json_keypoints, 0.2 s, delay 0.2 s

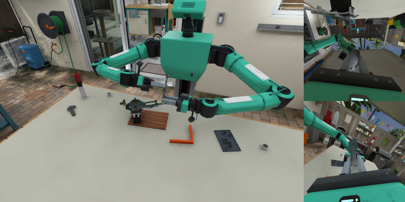R 529 -8 1085, 0 100 0, 80 0 59, 19. L 557 8 1026, 0 -100 0, 98 -1 21, 26. Base. Camera 1177 195 1510, -73 -31 -61, -37 93 -3
{"right": {"points": [529.3, -128.1, 1084.9, 513.8, -8.1, 1073.4, 545.0, -8.1, 1096.5]}, "left": {"points": [557.5, 127.9, 1026.2, 579.6, 7.8, 1030.7, 534.4, 8.1, 1020.7]}, "base": [0.0, 0.0, 0.000]}

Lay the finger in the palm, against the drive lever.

{"right": {"points": [529.4, -127.9, 1084.9, 518.5, -7.9, 1076.8, 540.6, -7.9, 1093.1]}, "left": {"points": [557.5, 128.2, 1026.4, 575.2, 8.1, 1029.9, 539.0, 8.2, 1022.1]}}
